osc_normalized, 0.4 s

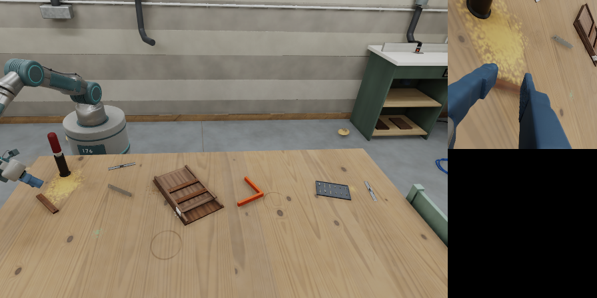R 638 -45 852, -17 63 -76, 61 67 42, 40. Base. Camera 1591 582 1654, -82 10 -56, 10 99 3

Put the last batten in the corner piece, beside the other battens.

[0.071, 0.021, 0.002, 0.205, 0.161, -0.605, 0.12, 0.000, 0.000, 0.000]
